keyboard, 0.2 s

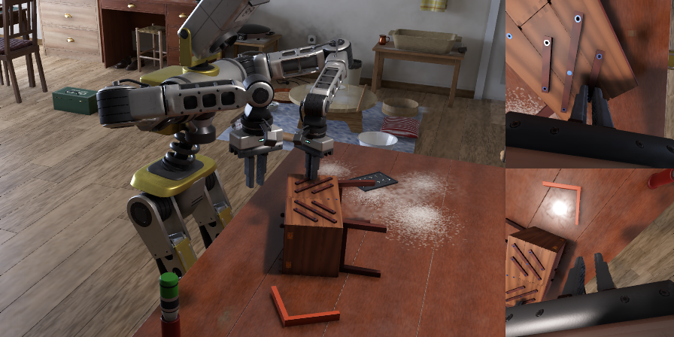R 18 574 1200, 0 100 0, -85 0 -53, 17. L 186 719 1552, 0 100 0, -65 1 76, 9. Base. Camera 885, 1 41 91, 100 -2 0

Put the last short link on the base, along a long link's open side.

L> d1 f2 s1 x9
